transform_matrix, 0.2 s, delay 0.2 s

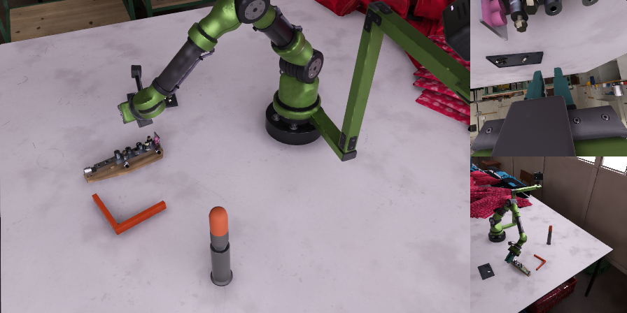R 435 -110 96, 12 -75 -65, 99 15 0, 19. Camera 510 875 858, -25 -67 -70, -93 35 -1
matrix: -0.096 0.988 0.118 0.435 0.645 0.152 -0.749 -0.110 -0.758 0.005 -0.652 0.096; gripper: 0.019

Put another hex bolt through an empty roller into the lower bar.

matrix: 0.174 0.980 -0.094 0.411 0.858 -0.198 -0.475 -0.175 -0.484 0.002 -0.875 0.089
